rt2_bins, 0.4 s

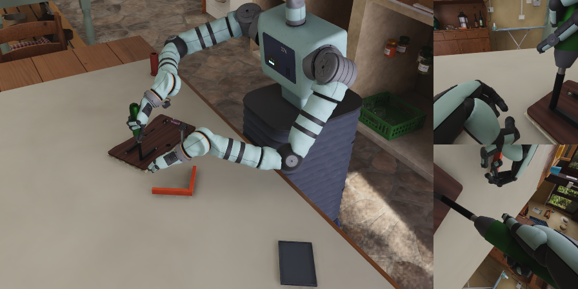R 670 -83 164, 76 -45 -47, 42 89 -17, 0, tips 56 79 66, 17 27 68, 4 21 56. L 611 23 42, 15 -64 -75, -97 -23 0, 5, tips 15 -27 90, 15 -52 91, 5 -36 62. Base. Camera 1012 1149 1003, -40 -70 -59, -87 49 0

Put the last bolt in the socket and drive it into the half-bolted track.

0 129 129 126 128 128 128 255 128 128 128 128 128 128 128 128 128 128 128 128 128 128 128 240 128 128 128 128 128 128 128 128 128 128 128 128
